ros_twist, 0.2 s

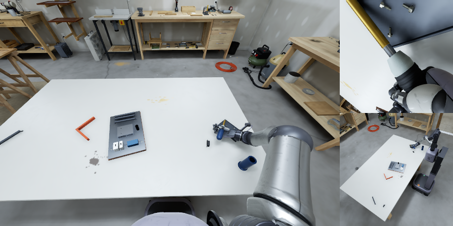R 541 -288 832, 65 71 28, 2 35 -93, 0, tips 15 55 98, 18 60 105, 4 33 102, -10 45 101. Base. Head 0 50. Camera 128 -2 1428, 65 0 -76, 0 -100 0

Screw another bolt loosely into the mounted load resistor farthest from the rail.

twist: {linear: {x: -0.005, y: 0.006, z: 0.003}, angular: {x: 0.08, y: -0.04, z: -0.03}}
gripper: {position: 0.000}
thumb: {thumb_x: -0.006, thumb_y: 0.002, thumb_z: -0.003}
index: {index_x: 0.000, index_y: 0.000, index_z: 0.000}
middle: {middle_x: 0.000, middle_y: -0.002, middle_z: -0.006}
ring: {ring_x: -0.001, ring_y: -0.005, ring_z: -0.003}
cmd_vel: {linear: {x: 0.000, y: 0.000}, angular: {z: 0.00}}
head: {pan: 0.00, tilt: 0.00}
